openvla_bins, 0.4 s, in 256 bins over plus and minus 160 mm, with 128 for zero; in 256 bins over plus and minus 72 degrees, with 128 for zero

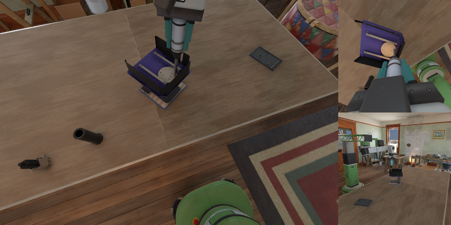R 24 -192 333, -1 37 93, 98 19 -6, 36. Base. Head -20 68. Camera 514, 0 -37 -93

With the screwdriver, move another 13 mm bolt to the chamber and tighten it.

130 112 111 128 128 128 1 128 128 128 128 128
